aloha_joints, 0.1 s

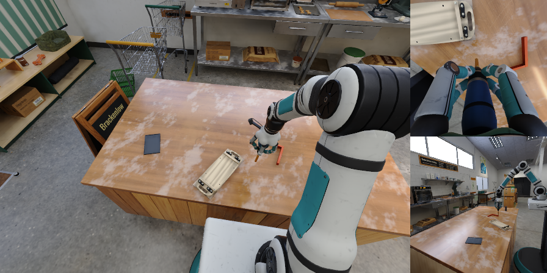R joints 0 26 115 1 36 91, 547 -1 185, 5 1 -100, -3 -100 -1, 28, tips 0 -25 146, 21 -6 147, 12 16 146, -13 17 147, -23 -7 146. Torso joints 720. Base. Camera 17 198 900, 61 9 -78, 15 -99 0
[0.006, 0.449, 2.014, 0.013, 0.625, 1.580, 0.18, 0.000, -0.025, 0.146, 0.021, -0.006, 0.147, 0.012, 0.016, 0.146, -0.013, 0.017, 0.147, -0.023, -0.007, 0.146, 0.720, 0.000, 0.000, 0.000]

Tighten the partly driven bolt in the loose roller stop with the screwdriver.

[-0.085, 0.467, 2.006, 0.006, 0.616, 1.641, 0.08, 0.000, 0.006, 0.126, -0.020, 0.007, 0.112, -0.011, -0.015, 0.116, 0.013, -0.018, 0.111, 0.018, 0.005, 0.113, 0.720, 0.000, 0.000, 0.000]
